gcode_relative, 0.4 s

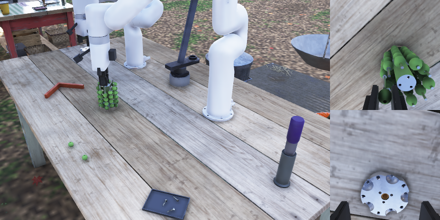R 189 -719 58, 0 0 -100, 20 -98 0, 85. L 416 39 148, 0 0 -100, -64 -77 0, 16. Camera 860 1068 644, -50 -70 -51, -81 59 0

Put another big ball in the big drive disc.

T1 G91 G1 X0.1 Y0.1 Z0.0
T2 G91 G1 X0.5 Y-0.3 Z-1.5 A0.0 B0.0 C0.0 S8.6
